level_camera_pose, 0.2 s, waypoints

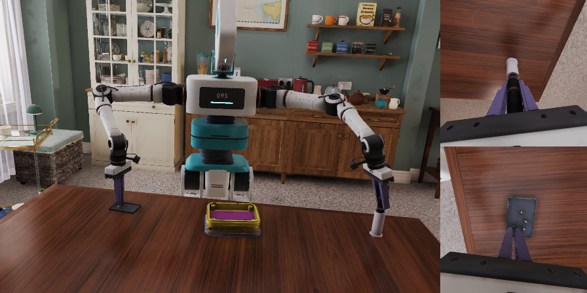R -410 689 1422, 0 100 0, -32 0 -95, 7. L 660 580 1255, 33 94 4, -14 0 99, 30. Base. Camera 718, 1 29 96, 100 -4 0
R397672606500600500468500405007 L665645564533594504486500599030 B500500500

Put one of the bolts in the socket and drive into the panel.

R398674605500600500468500405009 L665645564533594505486500599000
